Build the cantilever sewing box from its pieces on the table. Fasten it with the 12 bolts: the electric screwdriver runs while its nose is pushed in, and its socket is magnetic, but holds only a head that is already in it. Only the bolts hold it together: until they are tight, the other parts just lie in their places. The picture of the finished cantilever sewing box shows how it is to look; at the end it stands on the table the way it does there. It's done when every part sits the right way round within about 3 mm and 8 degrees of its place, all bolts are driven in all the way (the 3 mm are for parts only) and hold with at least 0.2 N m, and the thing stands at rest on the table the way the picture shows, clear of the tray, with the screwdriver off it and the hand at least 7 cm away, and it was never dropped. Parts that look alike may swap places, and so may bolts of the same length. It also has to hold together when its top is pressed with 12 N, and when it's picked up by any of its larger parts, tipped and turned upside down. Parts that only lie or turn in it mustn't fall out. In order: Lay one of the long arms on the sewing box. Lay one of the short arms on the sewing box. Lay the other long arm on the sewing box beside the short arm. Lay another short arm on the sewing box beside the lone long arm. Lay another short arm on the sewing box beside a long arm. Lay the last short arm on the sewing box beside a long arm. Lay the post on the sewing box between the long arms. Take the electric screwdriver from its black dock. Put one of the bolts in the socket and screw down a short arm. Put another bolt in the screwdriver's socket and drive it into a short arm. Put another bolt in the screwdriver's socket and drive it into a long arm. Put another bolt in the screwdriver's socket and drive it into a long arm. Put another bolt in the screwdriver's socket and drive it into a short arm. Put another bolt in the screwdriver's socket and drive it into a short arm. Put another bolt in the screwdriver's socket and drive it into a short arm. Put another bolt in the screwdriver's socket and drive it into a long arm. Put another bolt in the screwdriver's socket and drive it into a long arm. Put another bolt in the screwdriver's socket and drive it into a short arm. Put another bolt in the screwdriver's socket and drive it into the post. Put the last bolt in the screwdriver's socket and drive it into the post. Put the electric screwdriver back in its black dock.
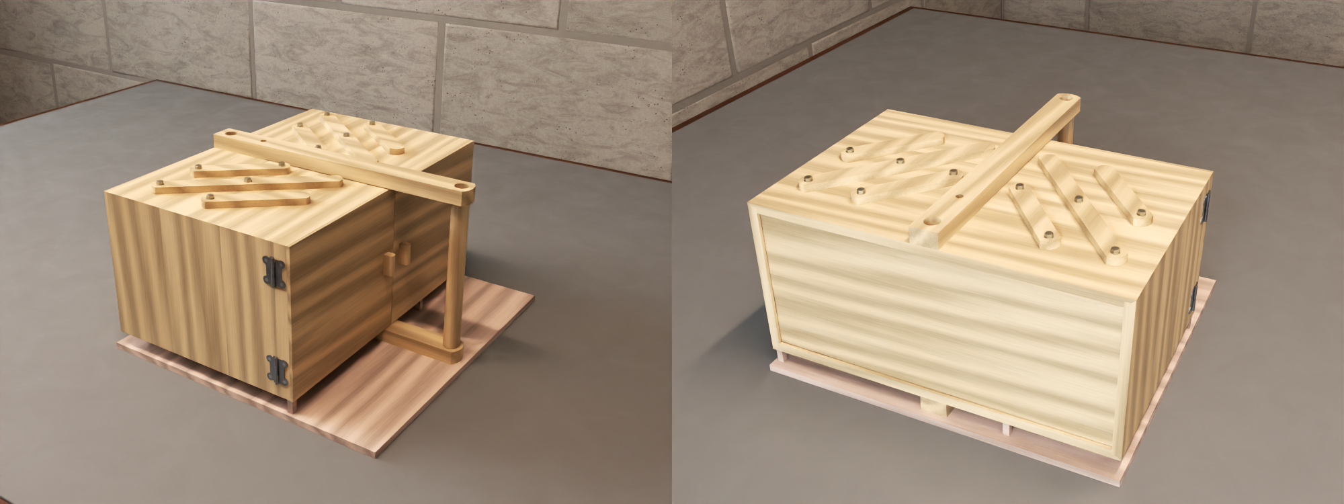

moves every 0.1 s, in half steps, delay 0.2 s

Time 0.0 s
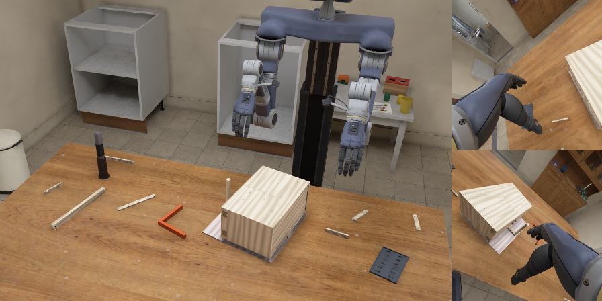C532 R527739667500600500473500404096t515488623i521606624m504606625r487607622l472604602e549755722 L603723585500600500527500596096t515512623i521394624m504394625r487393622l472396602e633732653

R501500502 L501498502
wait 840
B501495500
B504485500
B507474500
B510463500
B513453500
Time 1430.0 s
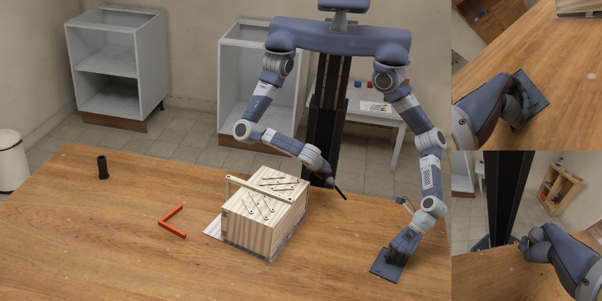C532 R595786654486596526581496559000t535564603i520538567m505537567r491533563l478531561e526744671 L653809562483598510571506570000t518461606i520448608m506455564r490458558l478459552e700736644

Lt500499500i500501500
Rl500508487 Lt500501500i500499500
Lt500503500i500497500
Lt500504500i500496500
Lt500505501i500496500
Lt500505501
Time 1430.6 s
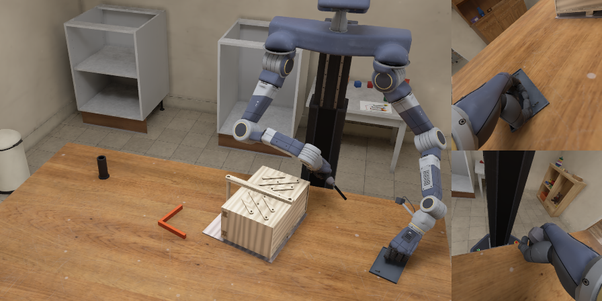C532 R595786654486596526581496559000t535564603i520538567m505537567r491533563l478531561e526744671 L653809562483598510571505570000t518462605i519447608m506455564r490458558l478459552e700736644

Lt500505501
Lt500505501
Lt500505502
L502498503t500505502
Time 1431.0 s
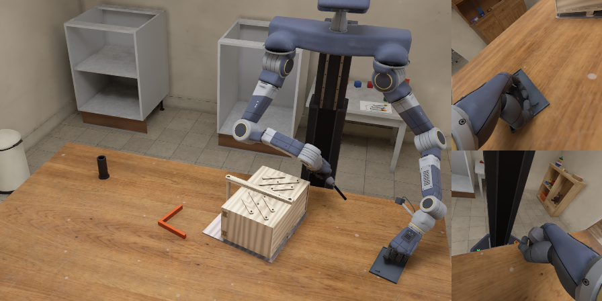C532 R595786654486596526581496559000t535564603i520538567m505537567r491533563l478531561e526744671 L652809562483598510571505570000t518465605i519443608m506455564r490458558l478459552e700736644

L500494504t500505502
L499488503
L499484503t500499500i499498500m500500501r500500501l500500501
L499486503t500495499i499497500m500501505r500500502l501502503
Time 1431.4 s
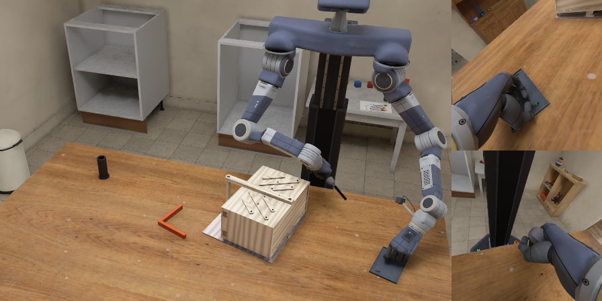C532 R595786654486596526581496559000t535564603i520538567m505537567r491533563l478531561e526744671 L653808562483598510571505570005t518470607i519443608m506455564r490458558l478459552e701736644

Lm500501507r500503504
Lm500501507r500503504l501502503
Lm500500502r500502503l500501503
Lm500500502r500500502l500500502
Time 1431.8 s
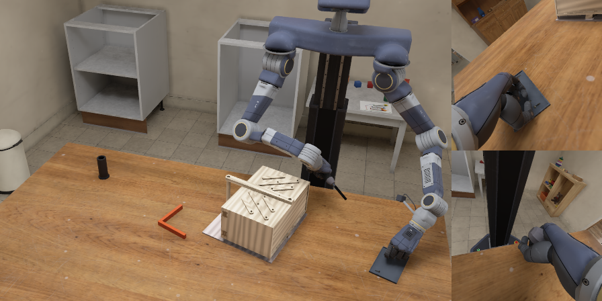C532 R595786654486596526581496559000t535564603i520538567m505537567r491533563l478531561e526744671 L653806562483598510571505570003t518466606i518441608m506456569r490459560l479461555e701735644

Lm500500502r500500502l500500502
hold
Lr500500502l500500502
Lm500500501r500499501
Lr500499501
Lr500499501
hold
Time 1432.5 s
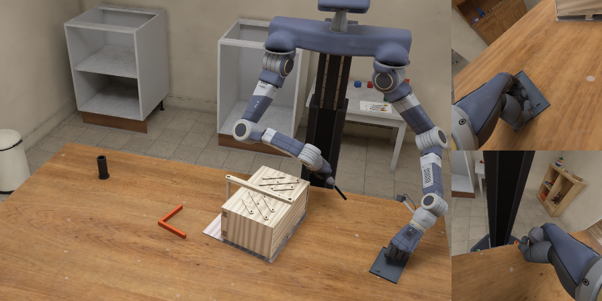C532 R595786654486596526581496559000t535564603i520538567m505537567r491533563l478531561e526744671 L653806562483598510571505570001t518465606i518440608m506457574r490460565l479461559e701735644

hold
hold
Rm500507492
hold
hold
hold
hold
hold
hold
Rm500507493
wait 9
Rr499510491
Rl500508486
hold
hold
L498496501
L498492501
L499486503
L499482503500496500500t499503501i499498500
L499478503500488500500
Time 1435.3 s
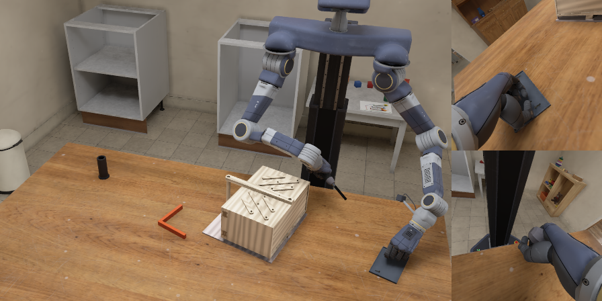C532 R595786654486596526581496559000t535564603i520538567m506537567r491533563l478531560e526744671 L653806562483598510571505570001t518465606i518440608m506457574r490460566l479461559e701735644

L499474503500480500500t500503500
L500476504500470500500i500499500
Rl500508487 L499482503499460498500e510504533
Ri501507493m499507493 L498486504499450498500
